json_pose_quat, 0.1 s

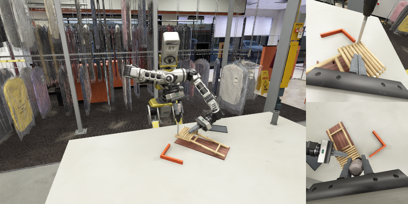R 558 -99 226, 35 17 -92, 42 -91 -1, 27. L 550 -14 76, 1 -89 -46, -100 0 -1, 0. Base. Camera 1436 -471 630, -92 22 -34, 24 97 -2
{"right": {"position": [0.558, -0.099, 0.226], "rotation": [0.046, -0.957, -0.212, -0.195], "gripper": 0.027}, "left": {"position": [0.550, -0.014, 0.076], "rotation": [0.363, 0.604, -0.605, 0.371], "gripper": 0.000}, "base": [0.000, 0.000, 0.000]}

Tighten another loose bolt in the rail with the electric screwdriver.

{"right": {"position": [0.558, -0.099, 0.223], "rotation": [0.046, -0.957, -0.212, -0.194], "gripper": 0.000}, "left": {"position": [0.549, -0.013, 0.070], "rotation": [0.362, 0.607, -0.606, 0.365], "gripper": 0.005}}
